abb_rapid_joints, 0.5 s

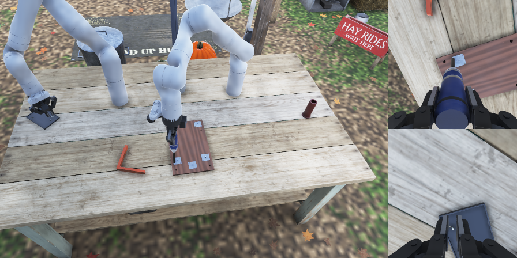R joints -74 28 -7 119 3 37 95, 196 -654 850, 0 6 -100, 51 -86 -5, 10. L joints 58 48 41 56 -29 84 -98, 521 -71 982, 1 0 -100, -96 29 -1, 34. Camera 1171 -114 1844, -61 12 -78, 15 99 3
T_ROB_R: MoveAbsJ [-73.8,27.6,-7.2,118.8,3.3,36.9,95.1], vmax, fine, tool0;
T_ROB_R: g_MoveTo 10.0;
T_ROB_L: MoveAbsJ [57.9,48.5,41.4,55.6,-29.4,84.3,-97.8], vmax, fine, tool0;
T_ROB_L: g_MoveTo 34.2;

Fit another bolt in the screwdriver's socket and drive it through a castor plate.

T_ROB_R: MoveAbsJ [-75.2,32.1,-4.0,119.9,4.7,28.4,94.1], vmax, fine, tool0;
T_ROB_L: MoveAbsJ [57.9,48.5,41.4,55.4,-29.4,84.4,-97.8], vmax, fine, tool0;
T_ROB_L: g_MoveTo 0.5;
